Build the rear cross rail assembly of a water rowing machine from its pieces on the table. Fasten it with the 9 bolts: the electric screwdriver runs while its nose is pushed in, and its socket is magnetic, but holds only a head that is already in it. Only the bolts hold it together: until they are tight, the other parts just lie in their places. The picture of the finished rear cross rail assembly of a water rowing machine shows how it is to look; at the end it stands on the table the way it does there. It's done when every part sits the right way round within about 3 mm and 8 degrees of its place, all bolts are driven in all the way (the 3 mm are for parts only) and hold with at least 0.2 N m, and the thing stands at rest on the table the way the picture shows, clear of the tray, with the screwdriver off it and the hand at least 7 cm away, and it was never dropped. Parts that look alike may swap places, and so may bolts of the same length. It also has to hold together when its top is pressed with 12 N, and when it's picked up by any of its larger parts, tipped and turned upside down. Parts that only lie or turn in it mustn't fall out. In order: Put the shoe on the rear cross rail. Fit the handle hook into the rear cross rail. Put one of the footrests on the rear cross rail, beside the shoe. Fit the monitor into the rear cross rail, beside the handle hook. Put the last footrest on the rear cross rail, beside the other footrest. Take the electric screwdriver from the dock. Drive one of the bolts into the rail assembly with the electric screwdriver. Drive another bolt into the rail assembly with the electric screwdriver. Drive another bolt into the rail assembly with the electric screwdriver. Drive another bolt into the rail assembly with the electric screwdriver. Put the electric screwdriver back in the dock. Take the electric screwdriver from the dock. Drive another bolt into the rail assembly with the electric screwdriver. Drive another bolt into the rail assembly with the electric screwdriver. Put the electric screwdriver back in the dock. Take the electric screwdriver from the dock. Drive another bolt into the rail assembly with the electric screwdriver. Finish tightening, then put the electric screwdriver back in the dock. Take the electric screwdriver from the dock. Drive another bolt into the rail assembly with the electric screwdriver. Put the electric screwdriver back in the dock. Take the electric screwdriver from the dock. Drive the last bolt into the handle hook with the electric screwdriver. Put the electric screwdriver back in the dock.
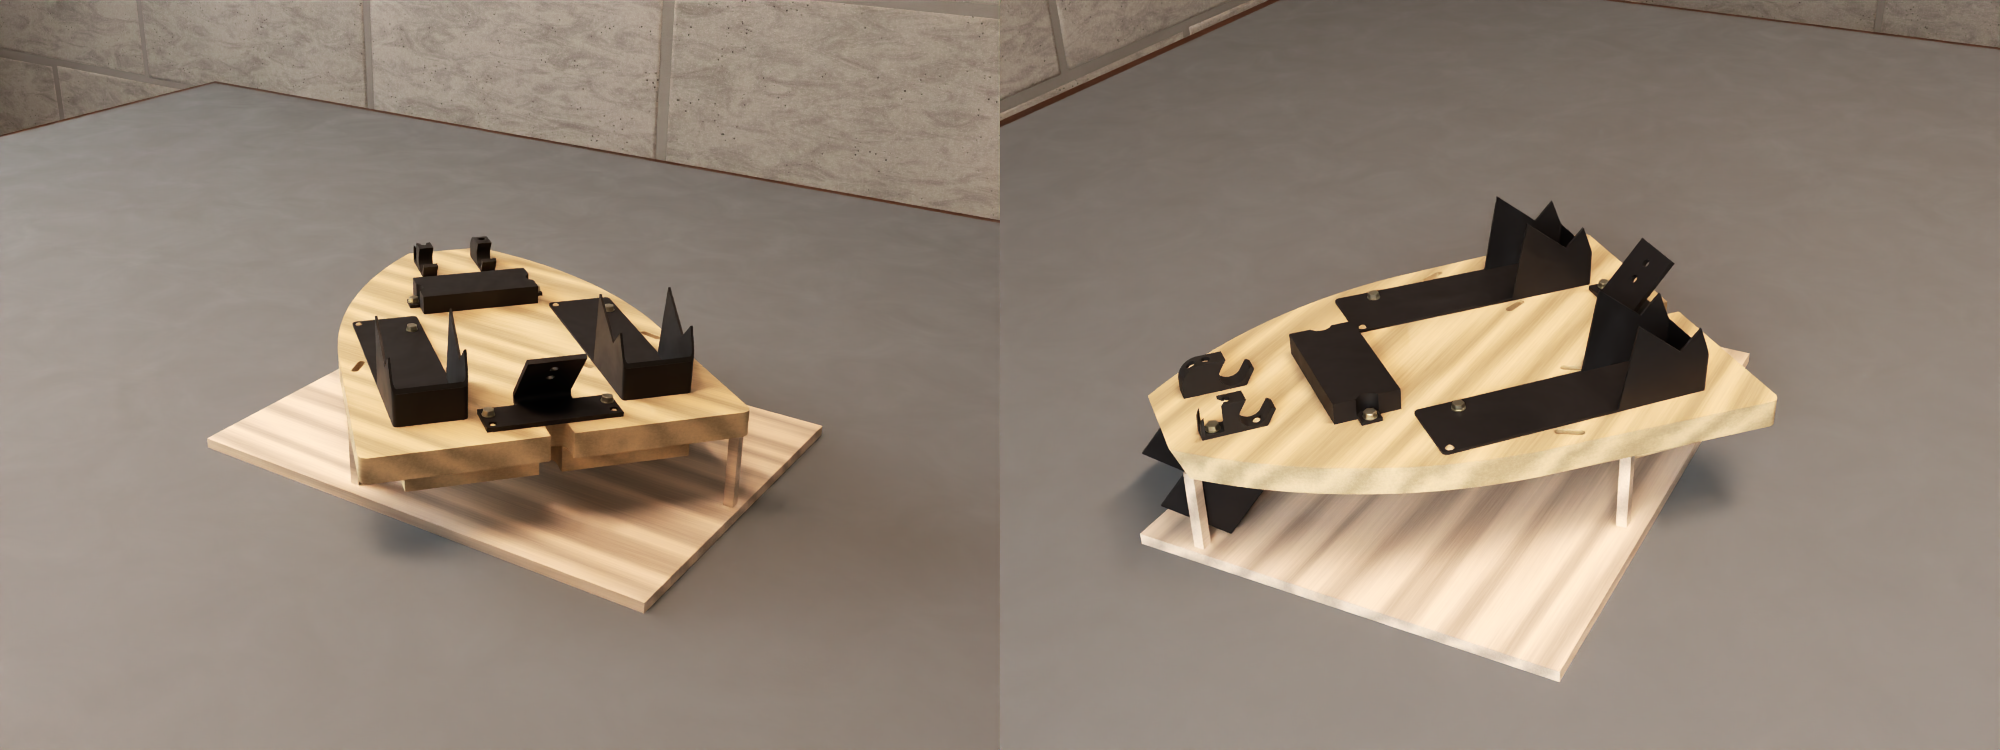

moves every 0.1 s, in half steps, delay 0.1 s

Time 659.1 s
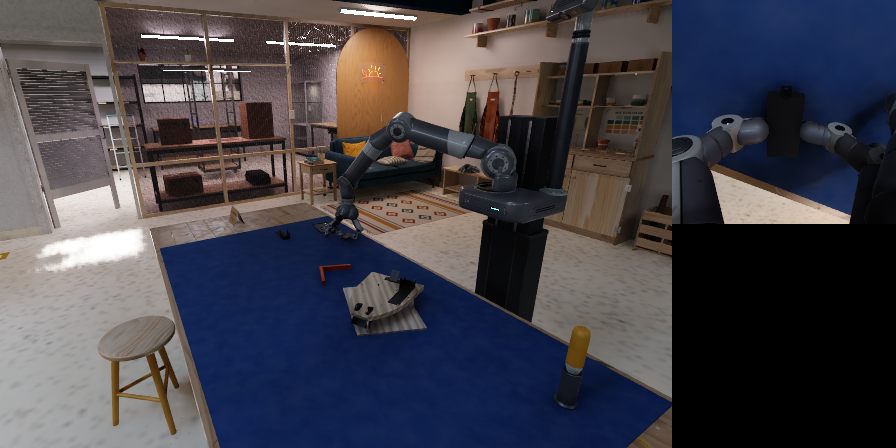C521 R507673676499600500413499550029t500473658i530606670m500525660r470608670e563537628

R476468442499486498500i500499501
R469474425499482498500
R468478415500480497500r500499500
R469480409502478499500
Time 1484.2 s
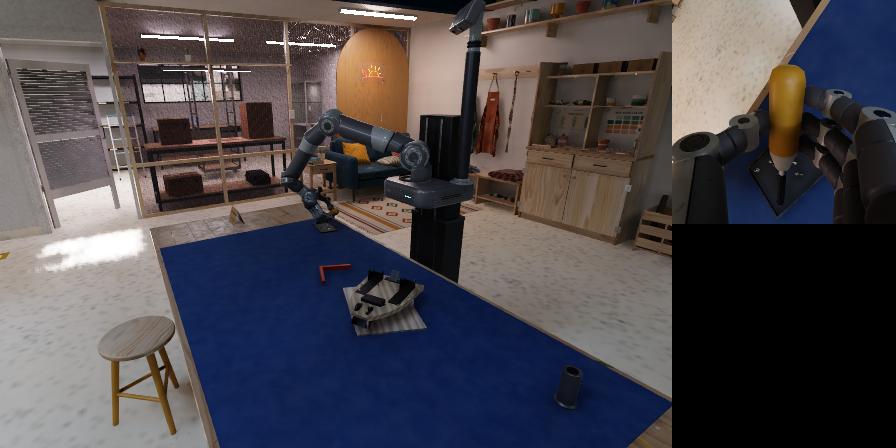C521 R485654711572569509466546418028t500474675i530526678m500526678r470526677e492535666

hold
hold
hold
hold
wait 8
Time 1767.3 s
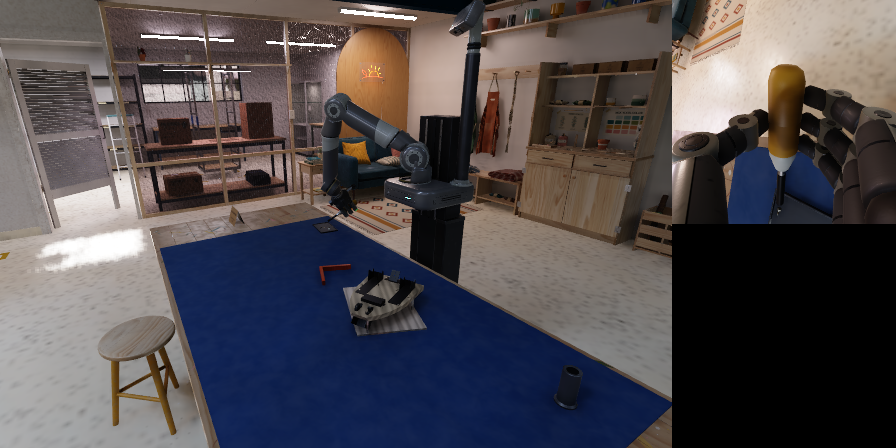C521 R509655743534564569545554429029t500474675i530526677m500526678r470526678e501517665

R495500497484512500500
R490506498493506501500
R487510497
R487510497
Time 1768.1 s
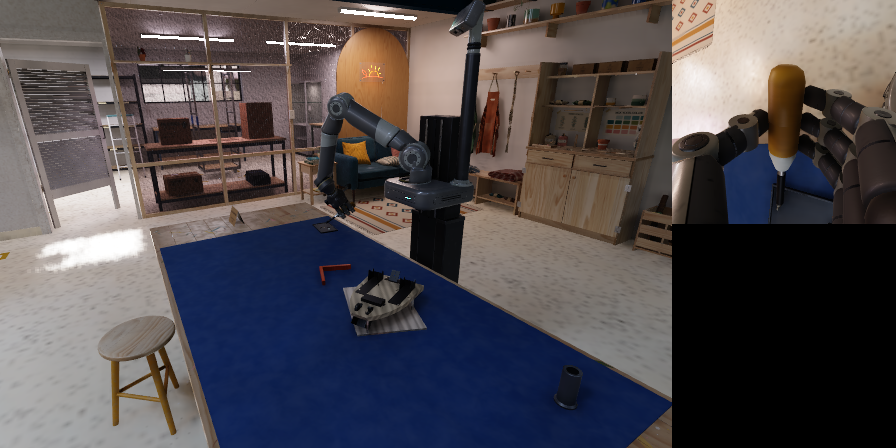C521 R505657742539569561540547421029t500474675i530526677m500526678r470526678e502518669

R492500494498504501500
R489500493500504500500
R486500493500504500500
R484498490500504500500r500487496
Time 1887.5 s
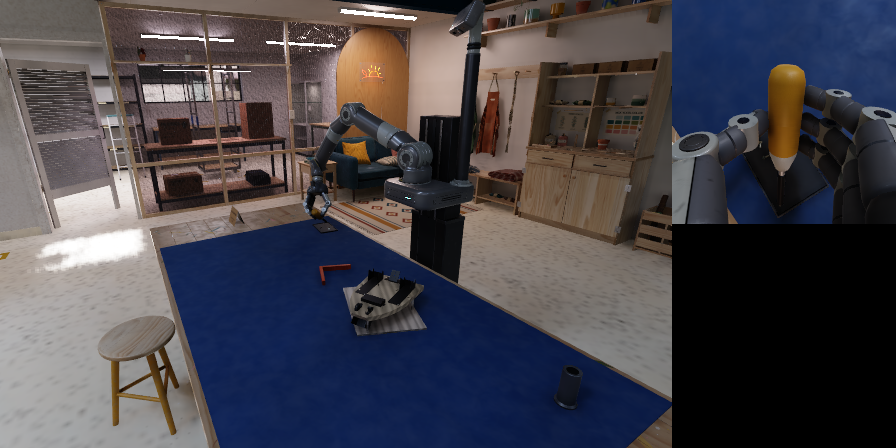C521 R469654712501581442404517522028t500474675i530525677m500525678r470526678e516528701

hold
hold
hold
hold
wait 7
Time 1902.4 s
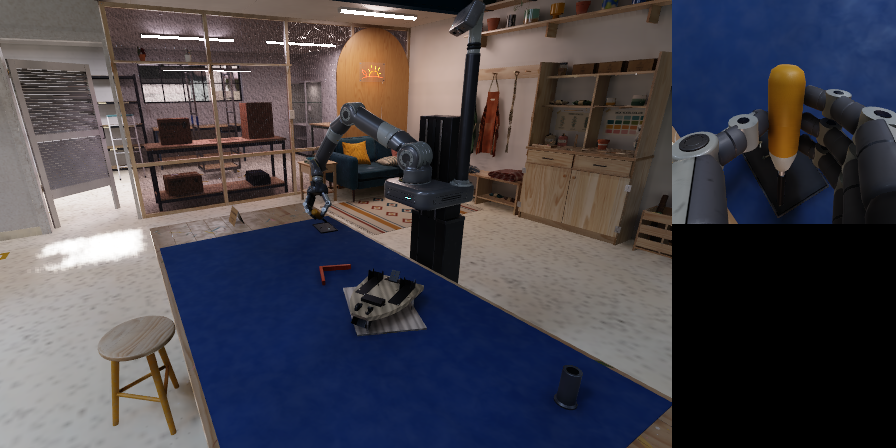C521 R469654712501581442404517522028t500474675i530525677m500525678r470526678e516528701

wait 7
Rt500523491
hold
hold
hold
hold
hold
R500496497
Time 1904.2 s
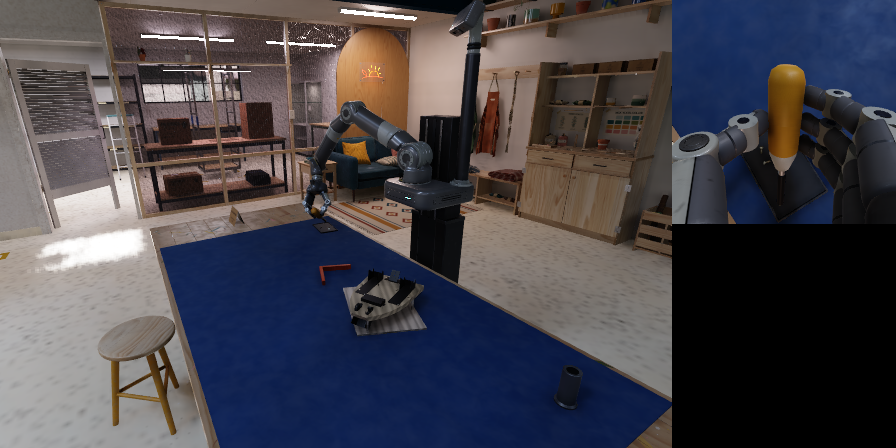C521 R468650707501579439403516519028t500474675i530525677m500525678r470526678e517525700

R490462425487490503500
R493464413484488503500
R492468408485490504500
R495474409487492503500
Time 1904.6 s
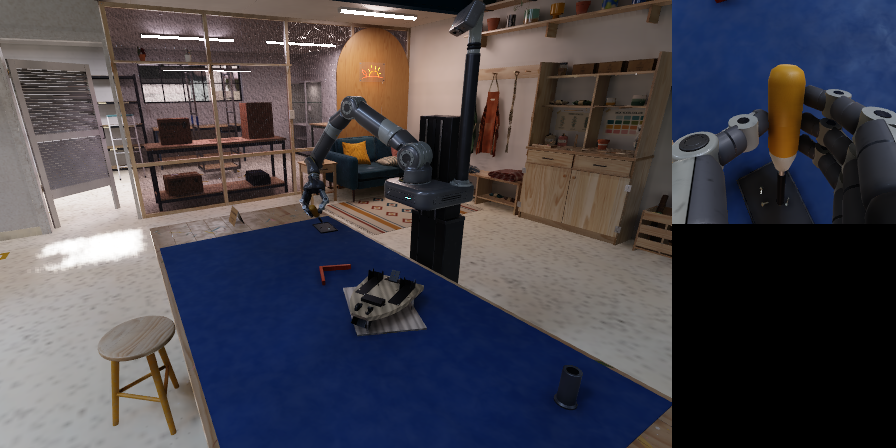C521 R466643688504573432402515510028t500474675i530525677m500525678r470526678e517519695

R498474406486492501500
R496474404487490503500
R498476406488492502500
R498478406488492502500
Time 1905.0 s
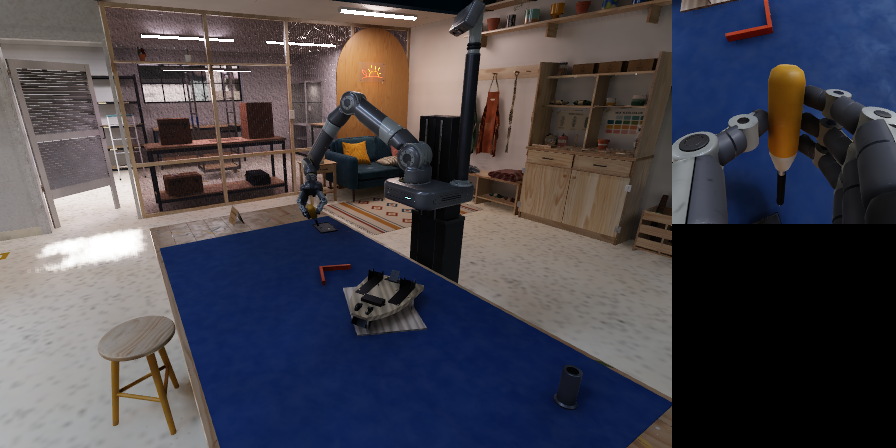C521 R466638667507566425401514502028t500474675i530525677m500525678r470526678e516515689

R502480408488492502500
R506482407488494502500
R509482404488494502500
R510482406490492500500
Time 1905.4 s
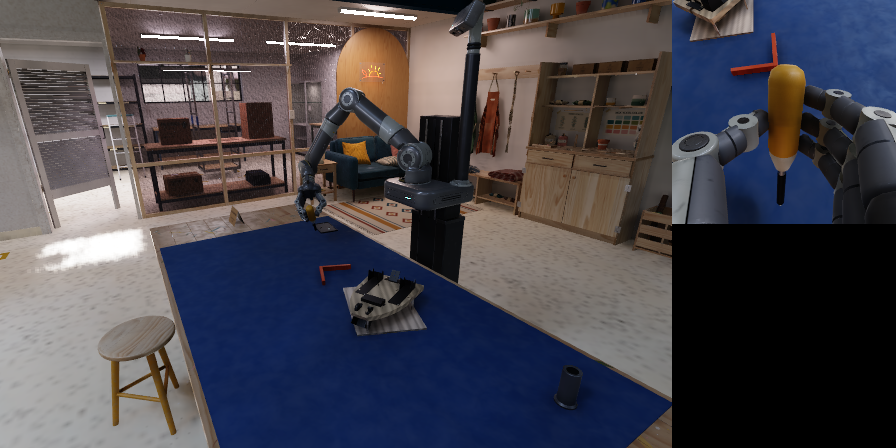C521 R467634645511560420401512496028t500474675i530525677m500525678r470526678e515512684

R509482404490492500500
R512484405490494500500
R519486407490494500500
R524486407490494500500
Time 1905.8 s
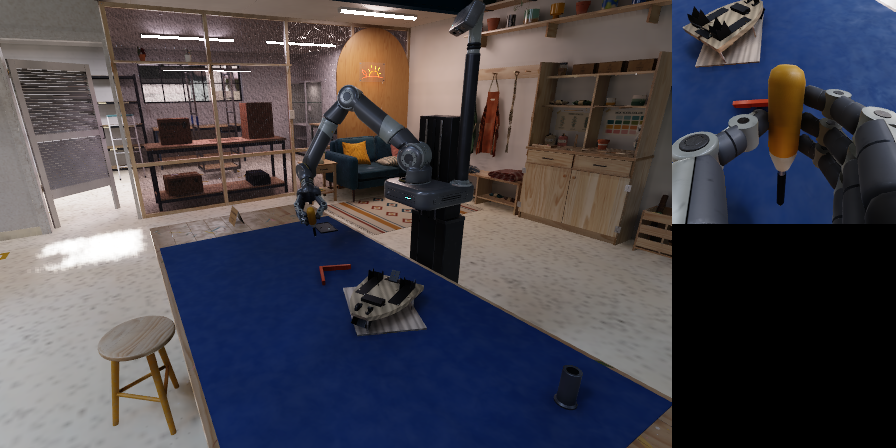C521 R470630624515554417401511489028t500474675i530525677m500525678r470525678e513510678

R526486406490494500500
R527486407490494500500
R531488409490494500500
R533490411490494500500
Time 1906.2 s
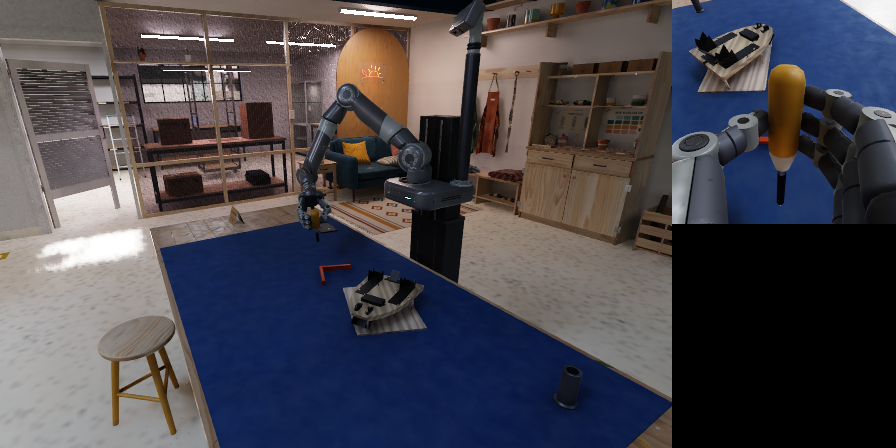C521 R476628602519547414402510484028t500474675i530525677m500525678r470525678e511509673

R534488415490494500500
R535488417490494500500
R536488415492494499500
R537488413492494499500
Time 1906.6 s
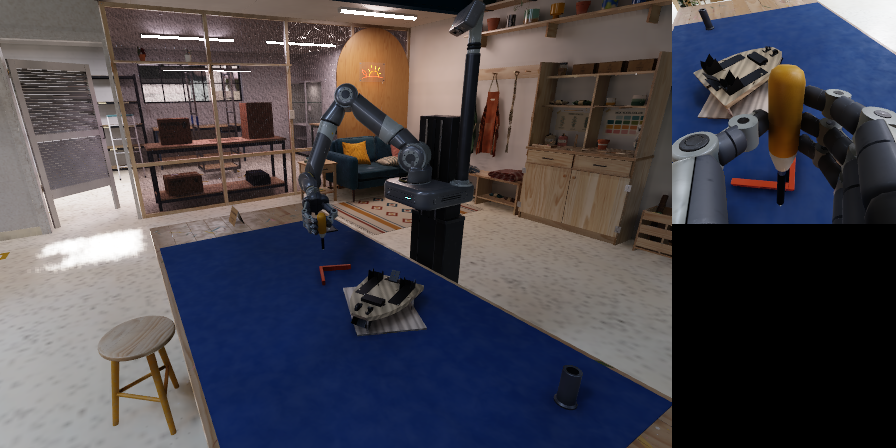C521 R484625583524541412403509478028t500474675i530525677m500525678r470525678e508510668

R540488413490494500500
R544488415489494499500
R548490416489494499500
R549490418490494500500
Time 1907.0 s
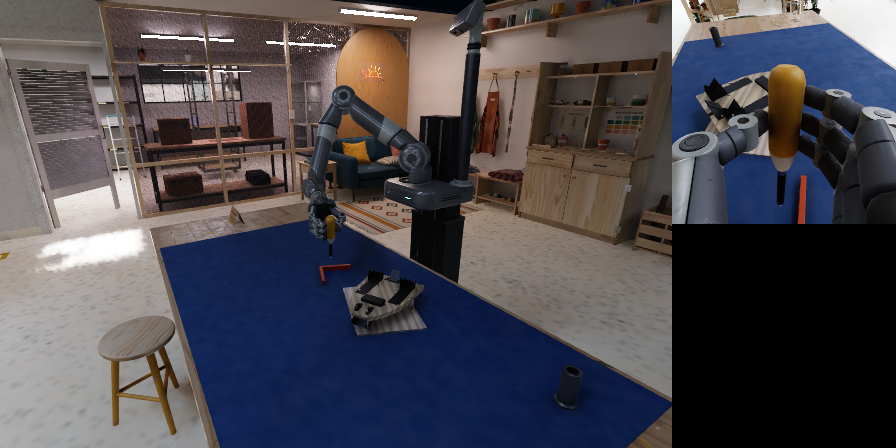C521 R493623563528533410404507472028t500474675i530525677m500525678r470525678e504513663

R552488421489494499500
R554488424490494498500
R556490423490494498500e478522467
R559492420489492499500
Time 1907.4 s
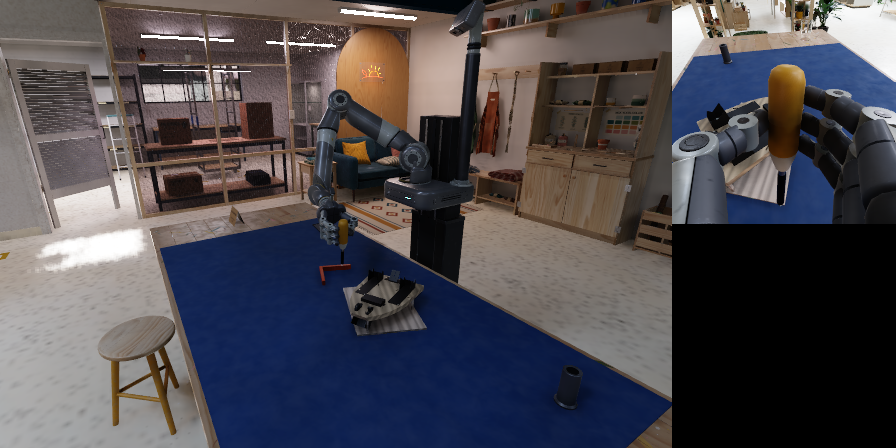C521 R506621545534526409406506467028t500474675i530525677m500525677r470525678e499518656

R557494422489492499500
R557494427487492497500
R562494431486492499500
R568494431485492497500
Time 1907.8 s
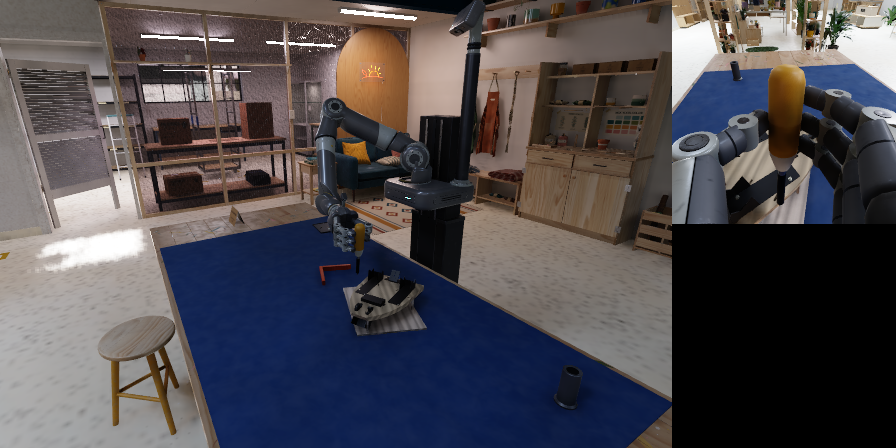C521 R519619528540517410408504460028t500474675i530525677m500525677r470525678e492527648

R572496433485490497500
R568498438485490497500
R563504445485490494500
R552512457486492496500
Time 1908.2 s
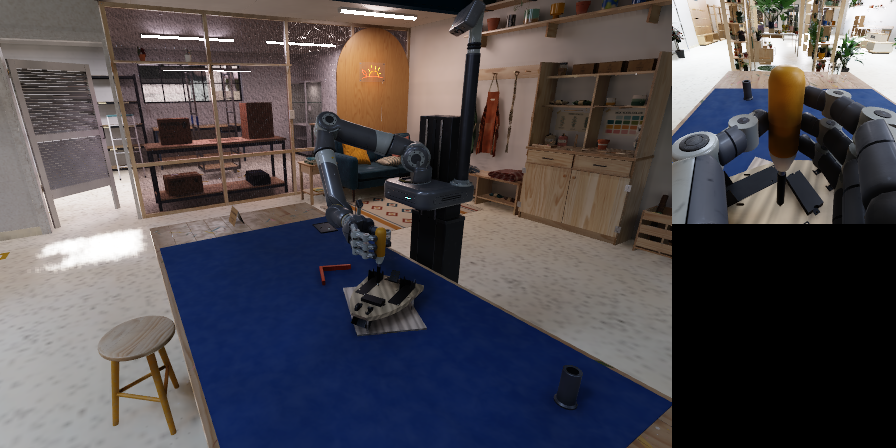C521 R535619514548505412412502452028t500474675i530525677m500525677r470525678e486542639

R537518469490494498500
R521520485493496498500
R509520495
R502514499
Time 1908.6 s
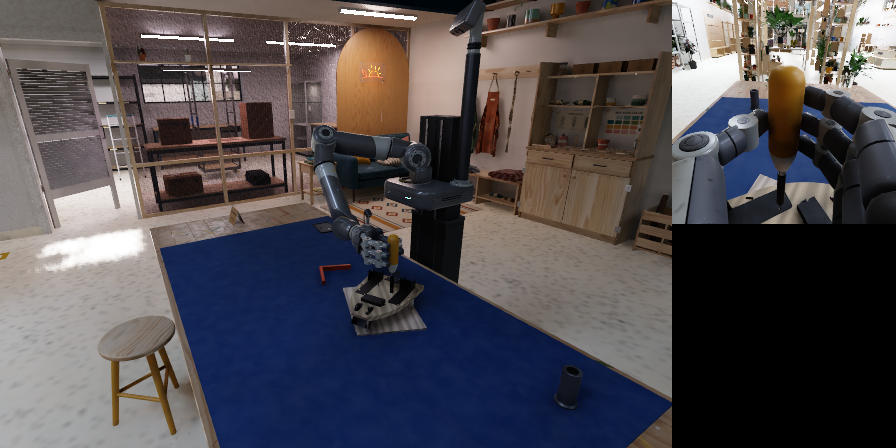C521 R540623509551499414414501449028t500474675i530525677m500525677r470525678e484551634

R500508500
R500502500
hold
hold
hold
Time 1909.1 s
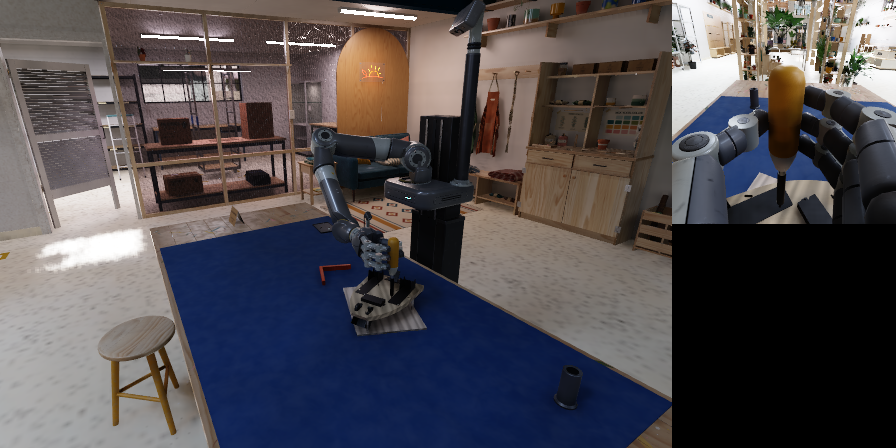C521 R540625509551499414414501449028t500474675i530525677m500525677r470525678e484553634

hold
hold
hold
hold
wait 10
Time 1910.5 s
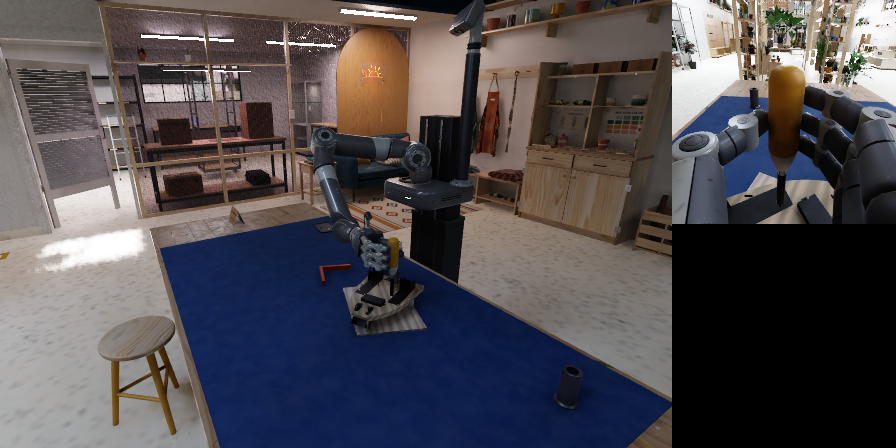C521 R540625509551499414414501449028t500474675i530525677m500525677r470525678e484553634

hold
hold
hold
hold
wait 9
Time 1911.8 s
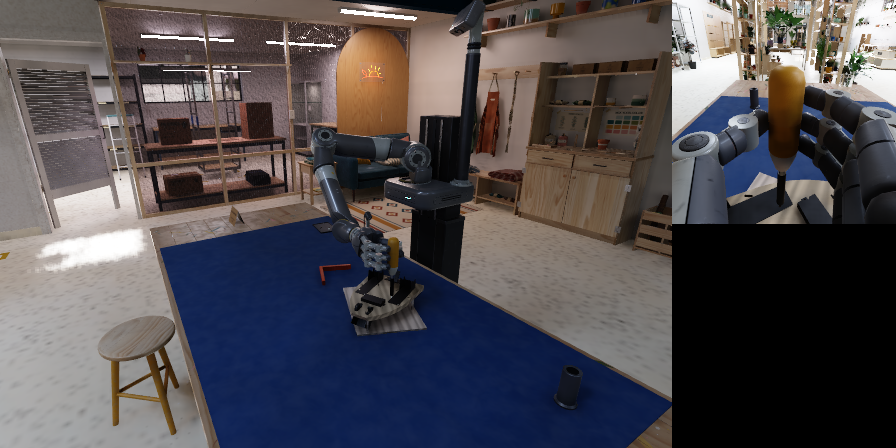C521 R540625509551499414414501449028t500474675i530525677m500525677r470525678e484553634

hold
hold
hold
Rr500489497
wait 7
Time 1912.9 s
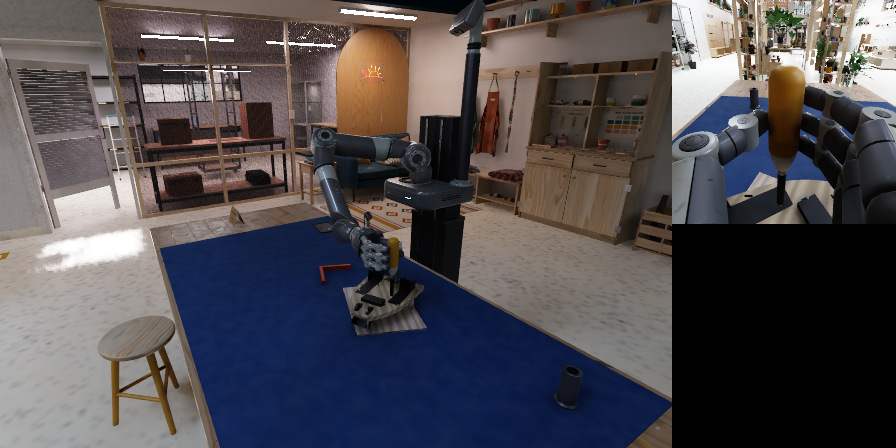C521 R540625509551499414414501449028t500474675i530525677m500525677r470525678e484553634

hold
hold
hold
hold
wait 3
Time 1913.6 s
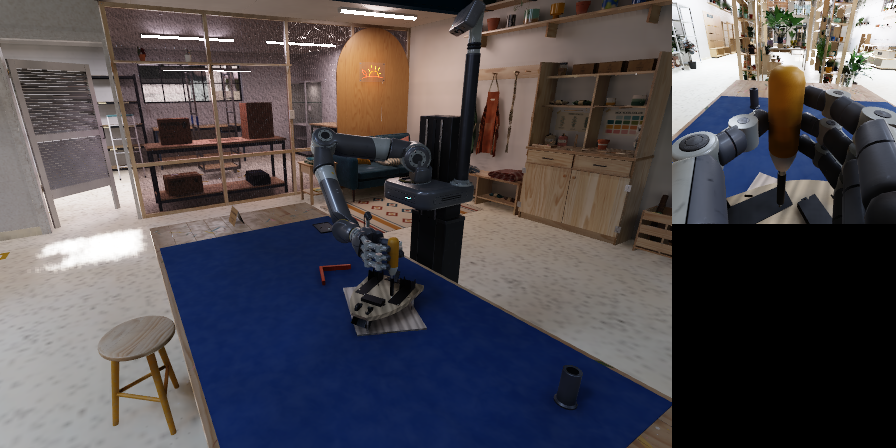C521 R540625509551499414414501449028t500474675i530525677m500525677r470525678e484553634

hold
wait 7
Rm500487496
hold
hold
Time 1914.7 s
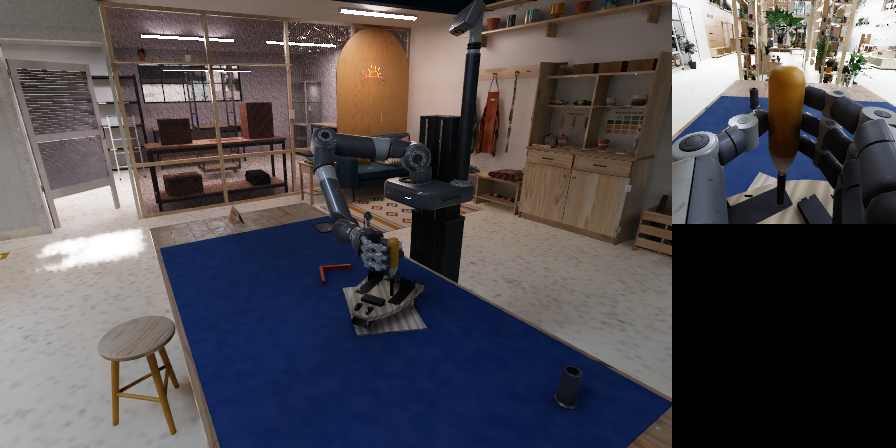C521 R540625509551499414414501449028t500474675i530525677m500525677r470525678e484553634

hold
Rr500488497
hold
hold
hold
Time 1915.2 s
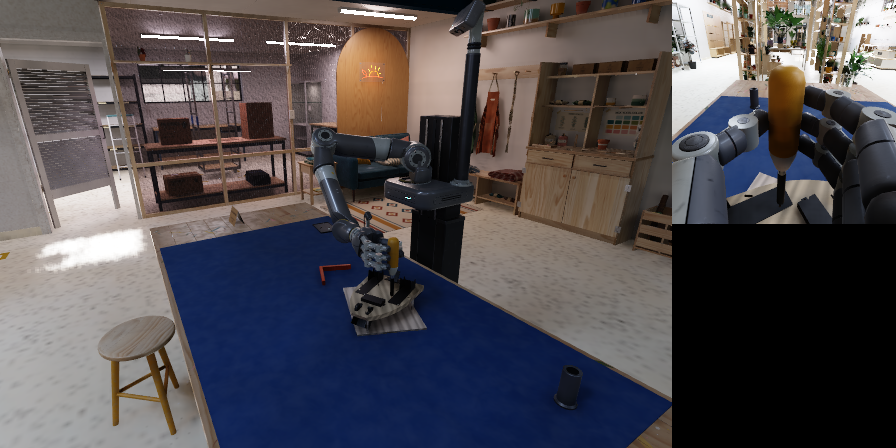C521 R540625509551499414414501449028t500474675i530525677m500525678r470525678e484553634

hold
hold
hold
hold
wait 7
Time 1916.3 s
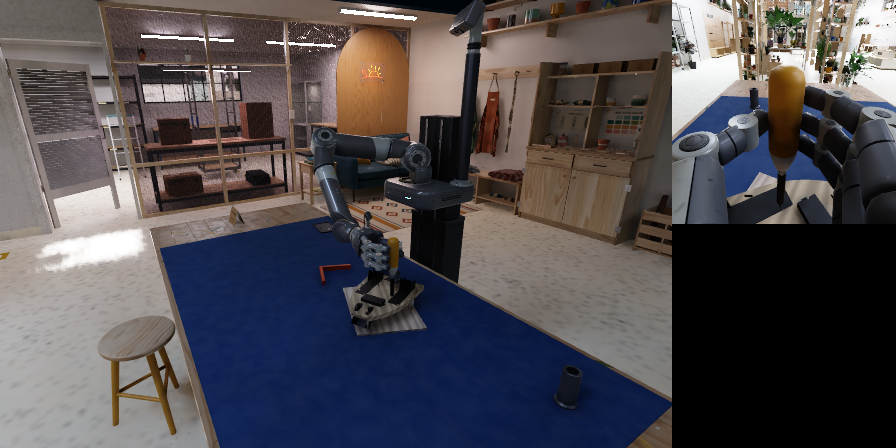C521 R540625509551499414414501449028t500474675i530525677m500525678r470525678e484553634

hold
hold
hold
hold
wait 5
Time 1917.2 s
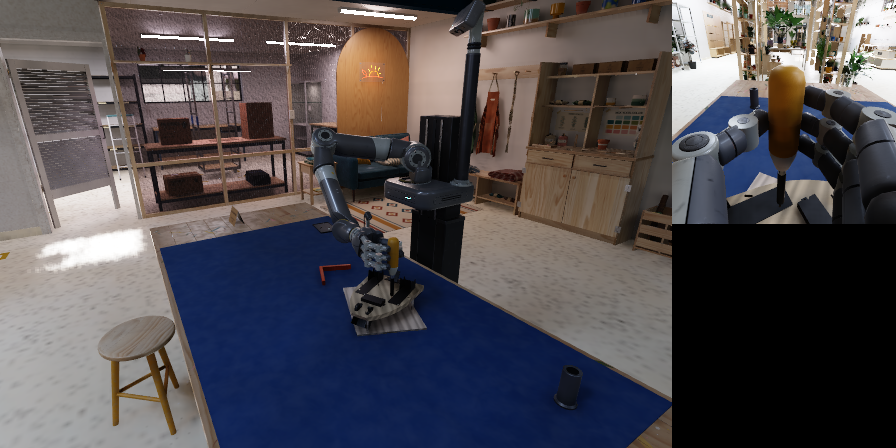C521 R540625509551499414414501449028t500474675i530525677m500525678r470525678e484553634

hold
hold
hold
Rr500488496
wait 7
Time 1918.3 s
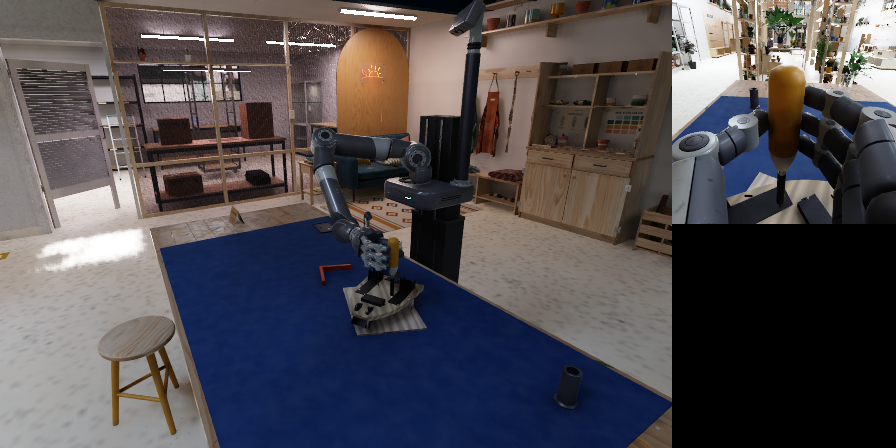C521 R540625509551499414414501449028t500474675i530525677m500525678r470525678e484553634

hold
hold
hold
hold
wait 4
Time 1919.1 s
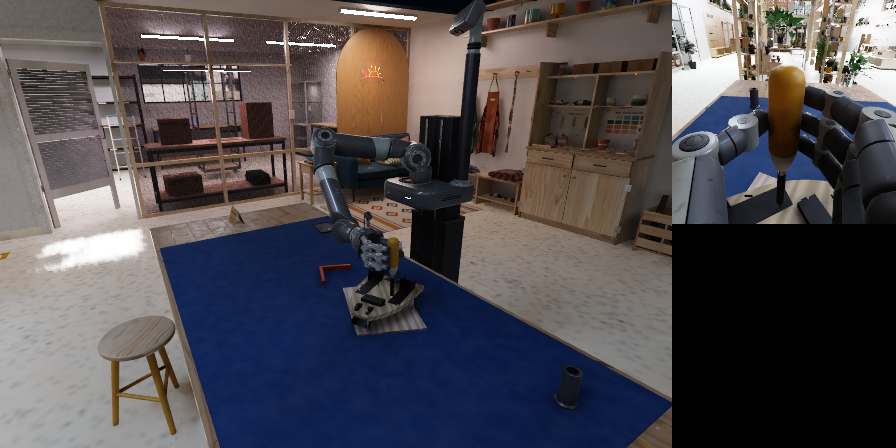C521 R540625509551499414414501449028t500474675i530525677m500525678r470525678e484553634

hold
hold
hold
hold
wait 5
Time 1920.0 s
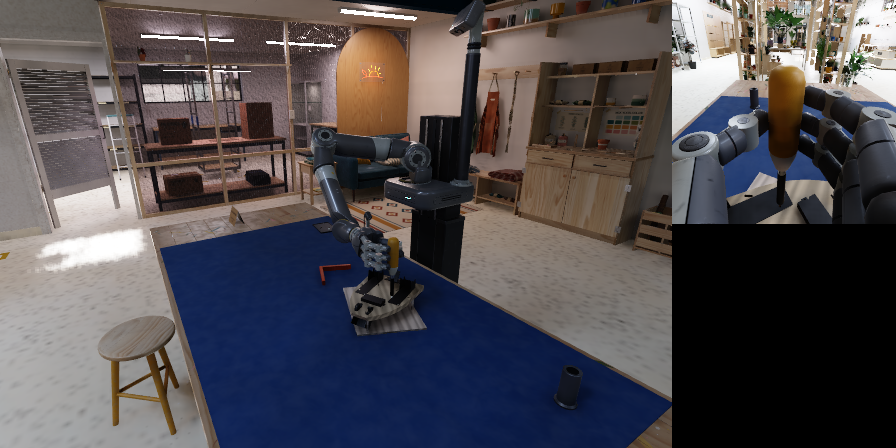C521 R540625509551499414414501449028t500474675i530525677m500525678r470525678e484553634

hold
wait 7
Ri500489497
hold
hold
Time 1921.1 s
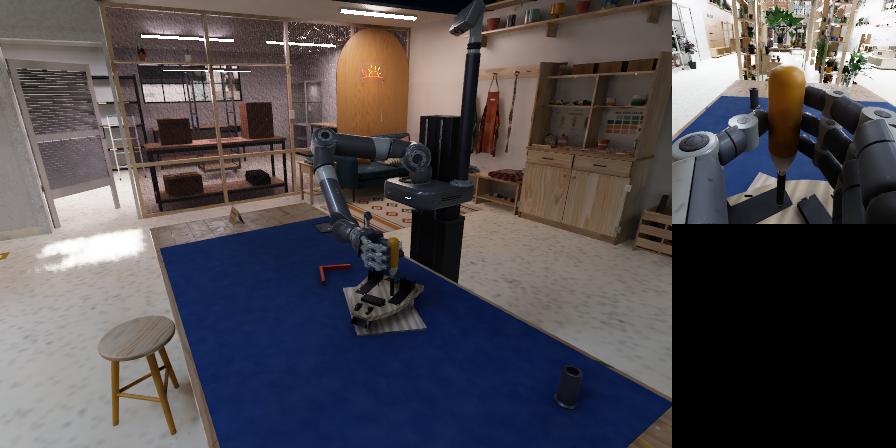C521 R540625509551499414414501449028t500474675i530525677m500525678r470525678e484553634

R500500500
R501502502497500500500
R504502502
R503502500
R502502499
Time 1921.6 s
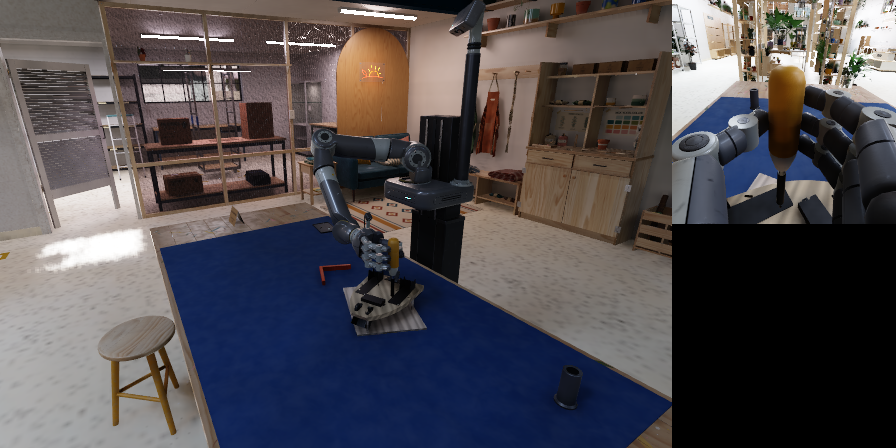C521 R541625509551498414414500449028t500474675i530525677m500525678r470525678e483555634

R502502499
R502502499
hold
R502500499
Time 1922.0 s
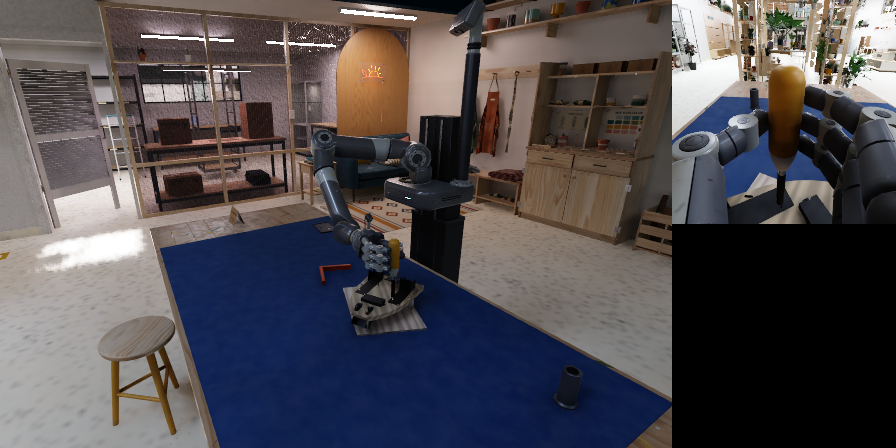C521 R541626509551498414414500449028t500474675i530525677m500525678r470525678e483555634

hold
hold
hold
hold
hold
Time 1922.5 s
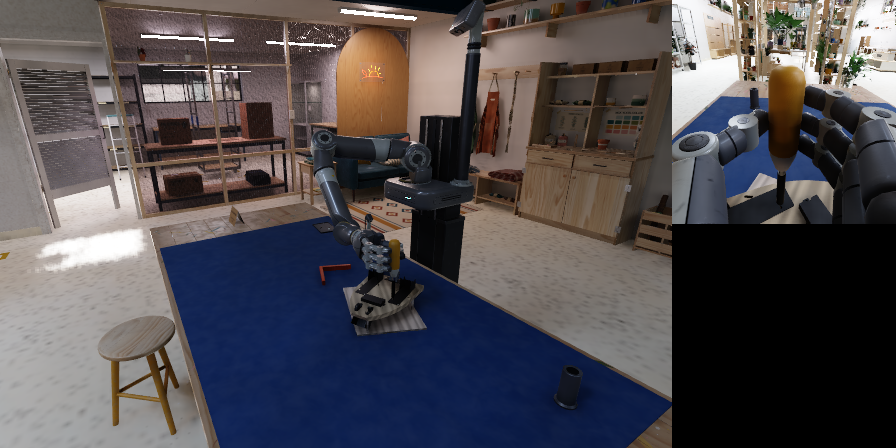C521 R541626509551498414414500449028t500474675i530525677m500525678r470525678e483556633

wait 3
R498500501
R498504501
R498506501
R498510501
hold
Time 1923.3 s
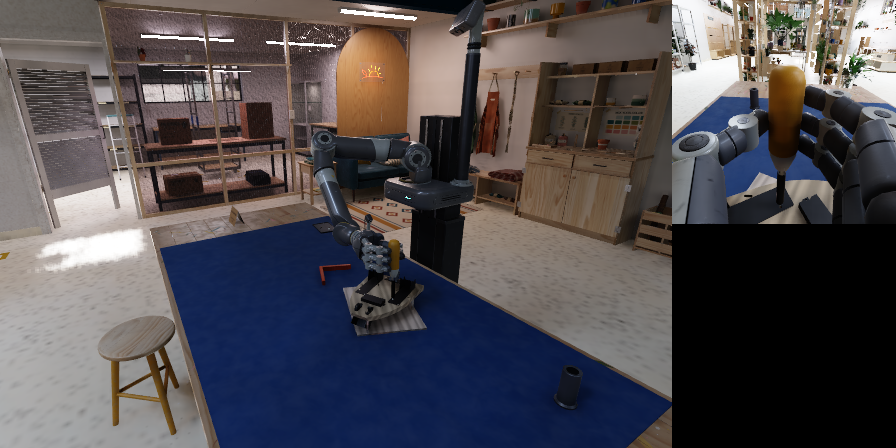C521 R541627509551498414414500449028t500474675i530525677m500525678r470525678e483556633

hold
R500508500
hold
hold
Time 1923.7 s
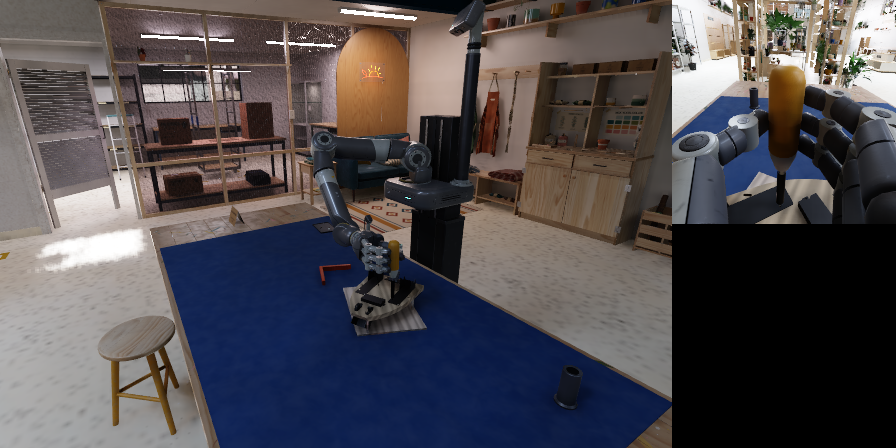C521 R541627509551498414414500449028t500474675i530525677m500525678r470525678e483557633

R500508500
hold
hold
R501504502
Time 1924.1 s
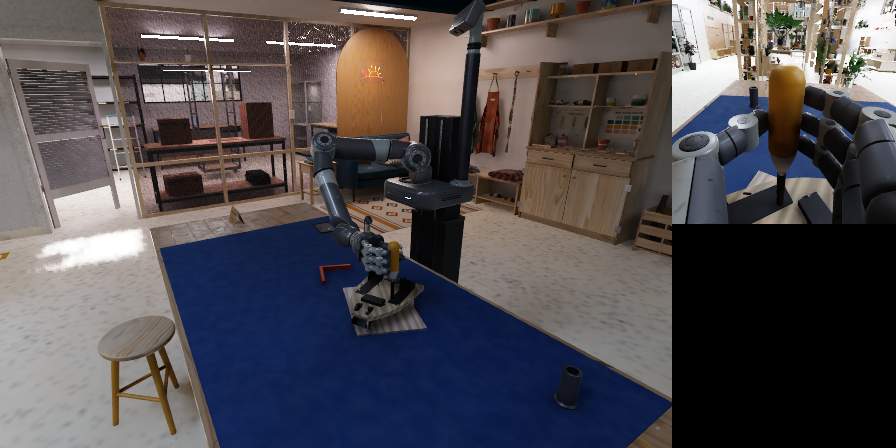C521 R541628509551498414414500449028t500474675i530525677m500525678r470525678e483557633

R501506502
R500508500
hold
hold
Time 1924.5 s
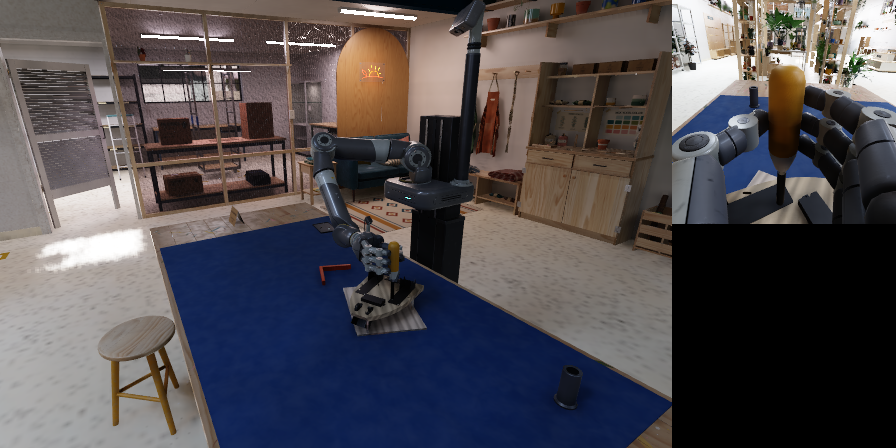C521 R541628509551498414414500449028t500474675i530525677m500525678r470525678e483558633

hold
hold
Re497518515
hold
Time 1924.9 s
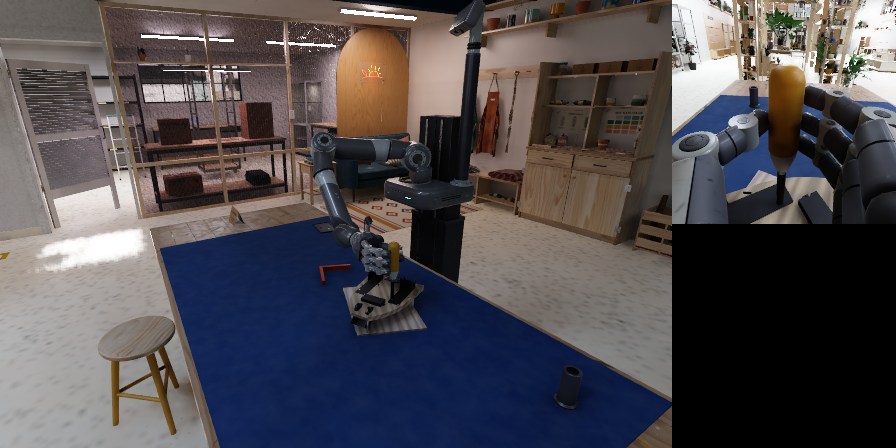C521 R541628509551498414414500449028t500474675i530525677m500525678r470525678e483559634

hold
hold
hold
R501506502
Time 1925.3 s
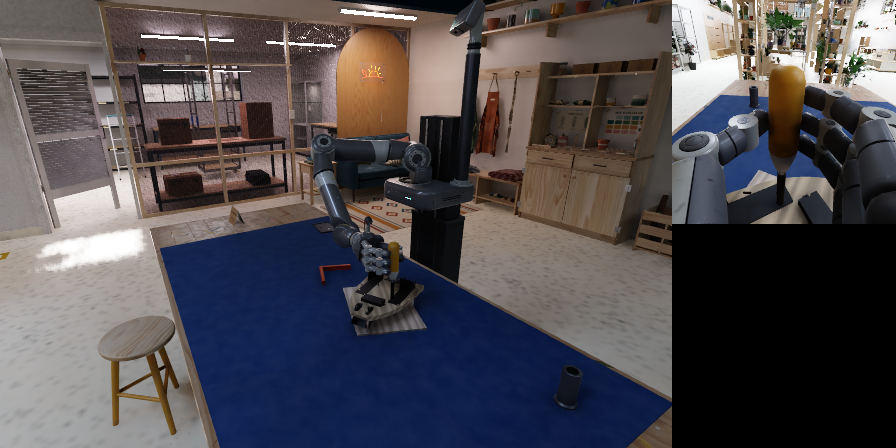C521 R541628509551498414414500449028t500474675i530525677m500525678r470525678e483560635

hold
Ri500488496
R500506500
R500508500
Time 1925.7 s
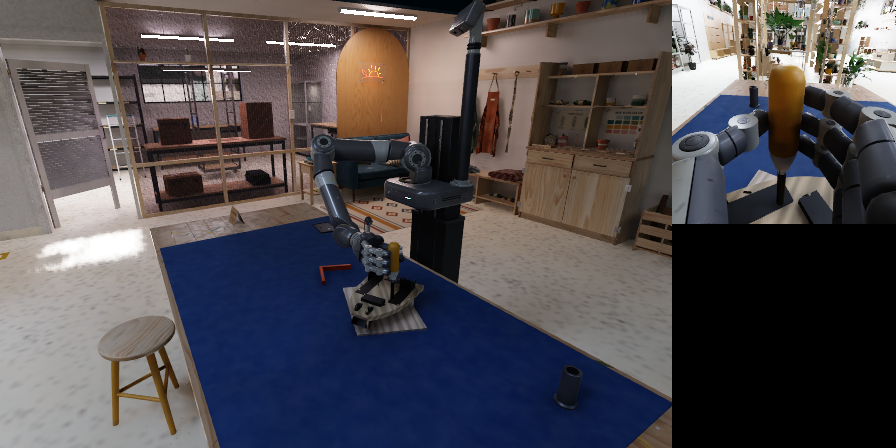C521 R541629509551498414414500449028t500474675i530525677m500525678r470525678e483560635

hold
hold
R500508500
hold
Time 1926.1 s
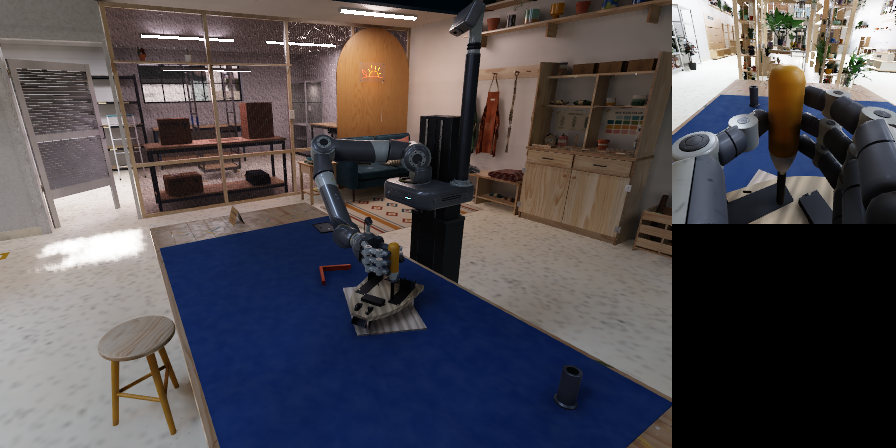C521 R541629509551498414414500449028t500474675i530525677m500525678r470525678e483560635

R500508500
R500508500
hold
R500508500
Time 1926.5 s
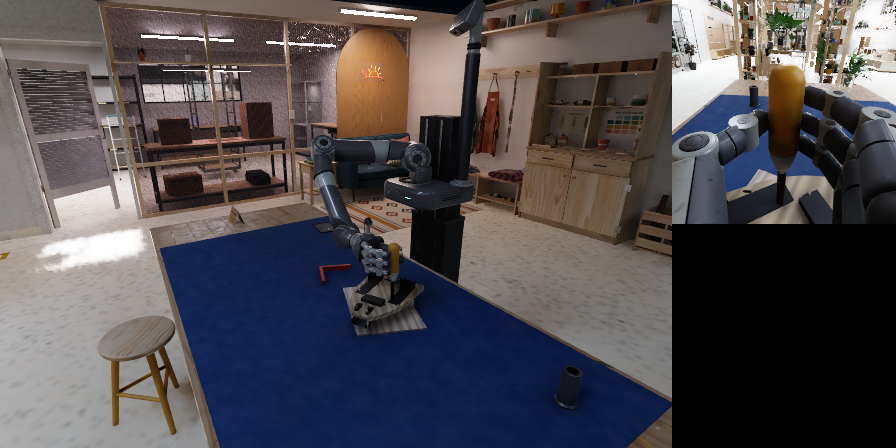C521 R541629509551498414414500449028t500474675i530525677m500525678r470525678e483560635

hold
R501508502
hold
R500510500
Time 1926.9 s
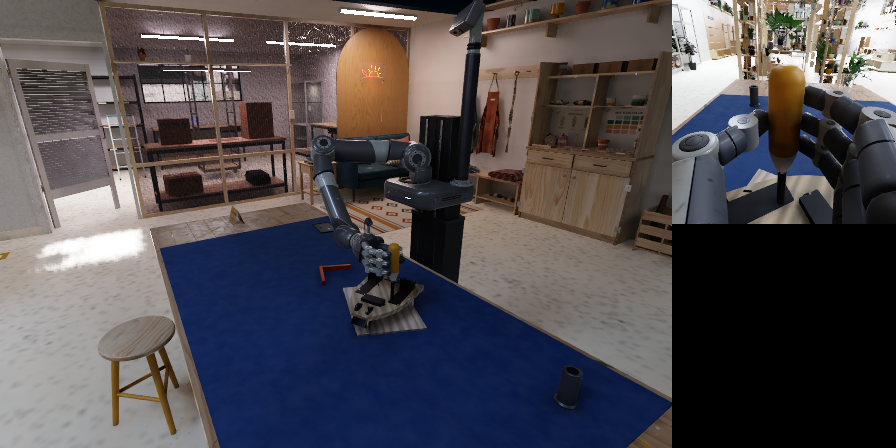C521 R541629509551498414414500449028t500474675i530525677m500525678r470525678e483561635

hold
R500508500
hold
hold
